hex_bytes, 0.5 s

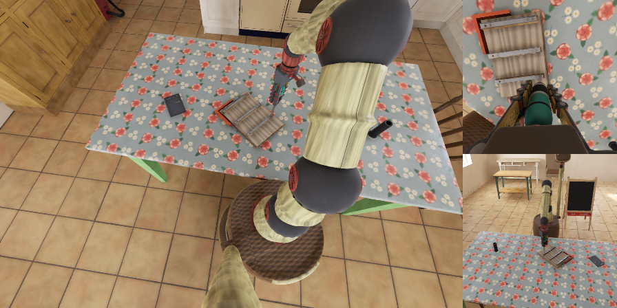R 222 687 598, -1 100 1, 80 0 60, 34. Base. Camera 1623, 0 91 40, 100 0 0

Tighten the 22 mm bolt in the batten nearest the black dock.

7F07FE84980F7E8800FD7800800800
